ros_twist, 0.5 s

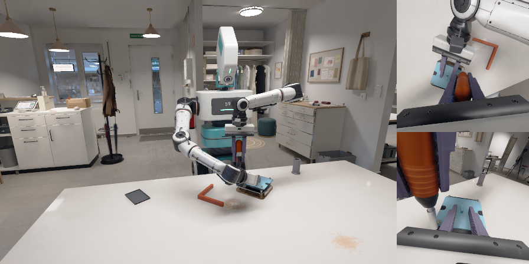R 409 45 65, -60 67 -44, 75 66 0, 35. L 407 -38 174, 0 0 -100, -32 -95 0, 31. Base. Camera 1289 -387 535, -96 17 -24, 18 98 -2

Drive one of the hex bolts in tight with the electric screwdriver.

right_twist: {linear: {x: 0.000, y: 0.000, z: 0.000}, angular: {x: 0.00, y: 0.00, z: 0.00}}
right_gripper: {position: 0.035}
left_twist: {linear: {x: -0.029, y: 0.030, z: -0.009}, angular: {x: 0.00, y: 0.00, z: 0.00}}
left_gripper: {position: 0.021}
cmd_vel: {linear: {x: 0.000, y: 0.000}, angular: {z: 0.000}}
